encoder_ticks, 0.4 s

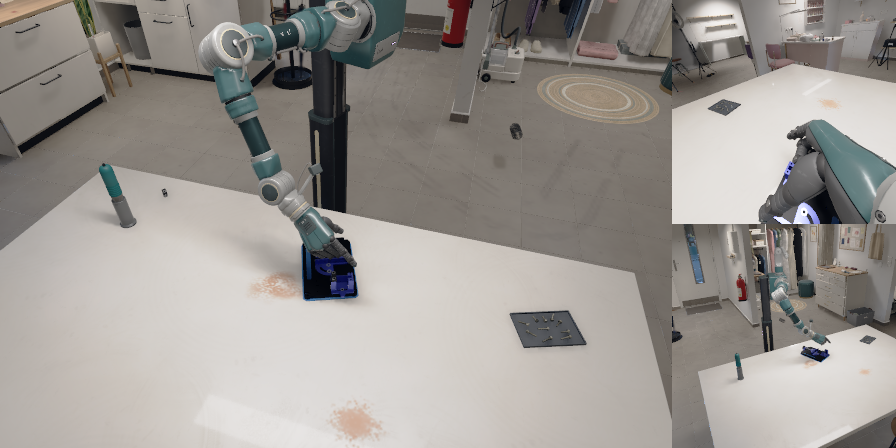R joints 61 104 -119 96 -117 -24 -104, 332 -510 130, 42 53 -73, 78 -63 -1, 73, tips 15 -13 123, 15 106 124, 6 44 74, -10 40 66, -21 39 59. Torso joints 773. Base. Camera 765 -1144 886, -44 60 -66, 81 59 0
2741,3231,691,3141,717,1774,870,73,15,-13,123,15,106,124,6,44,74,-10,40,66,-21,39,59,773,0,0,2048

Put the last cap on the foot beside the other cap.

2740,3229,693,3140,715,1775,874,72,15,-13,123,15,106,124,6,44,74,-11,40,65,-21,39,60,773,-95,-32,2173
